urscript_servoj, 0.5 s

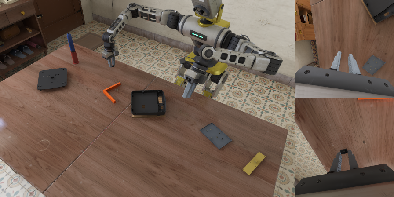R joints 103 76 -120 90 -86 74 99, 412 -463 821, -1 1 -100, 100 6 -1, 21. L joints 112 50 -94 102 -97 81 -41, 530 223 1051, 49 0 -87, -87 6 -49, 23. Torso joints 346. Base. Camera 1199 577 1748, -53 -47 -70, -67 74 1
servoj([1.8046, 1.3223, -2.0902, 1.5655, -1.4955, 1.2896, 1.7277]) # right
rq_move(206) # right
servoj([1.9617, 0.8732, -1.6414, 1.7797, -1.6860, 1.4209, -0.7137]) # left
rq_move(202) # left
set_torso([0.346])
set_base([0.000, 0.000, 0.0000])

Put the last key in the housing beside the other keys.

servoj([1.8643, 1.1505, -2.0883, 1.7562, -1.4464, 1.3181, 1.9152]) # right
rq_move(209) # right
servoj([1.9657, 0.8718, -1.6388, 1.7751, -1.6809, 1.4258, -0.7174]) # left
set_torso([0.343])
set_base([0.000, 0.000, 0.0003])
